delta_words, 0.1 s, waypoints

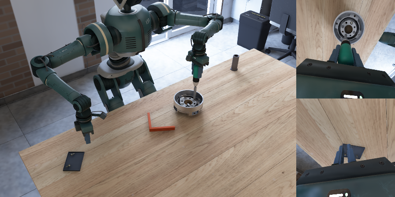R -297 1037 1035, -2 100 -3, 40 -2 -92, 12. L 239 911 1383, 0 100 0, -58 0 82, 34. Base. Camera 1130, -1 61 79, 100 2 0

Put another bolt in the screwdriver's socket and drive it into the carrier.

R left 87 down 14 near 74 tipnear 3 ccw 2 tipleft 9 L up 1 tipaway 0 close 19 B500499500
